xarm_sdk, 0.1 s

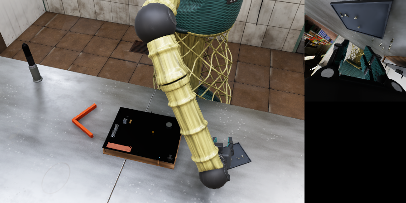R 661 -355 846, -55 68 -48, -64 -71 -28, 45. Base. Camera 1094 -893 1762, -60 33 -73, 48 88 0
arm.set_servo_cartesian([660.7, -355.2, 846.4, -149.7, 56.2, -16.1])
arm.set_gripper_position(342)
base.move(0.0, 0.0, 0.0)

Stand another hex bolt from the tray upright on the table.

arm.set_servo_cartesian([663.1, -348.6, 843.0, -156.1, 60.5, -29.5])
arm.set_gripper_position(341)
base.move(-0.1, 0.0, 0.0)
